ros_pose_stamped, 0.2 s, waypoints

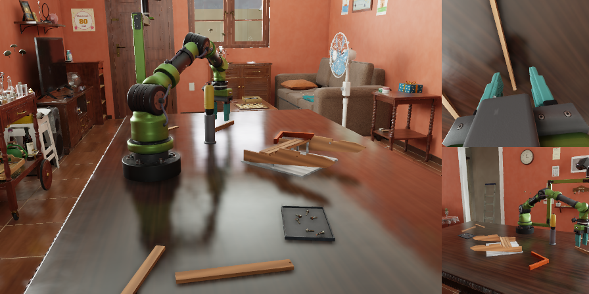R 267 508 57, 0 0 -100, 81 -59 0, 49. Camera 73 -1130 382, 11 96 -27, 99 -12 -2
pose: {position: {x: 0.2666, y: 0.5085, z: 0.0575}, orientation: {x: 0.891, y: 0.454, z: 0.001, w: 0.001}}
gripper: {position: 0.0487}

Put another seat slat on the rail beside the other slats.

pose: {position: {x: 0.2745, y: 0.5090, z: 0.0353}, orientation: {x: 0.891, y: 0.454, z: -0.001, w: 0.001}}
gripper: {position: 0.0457}
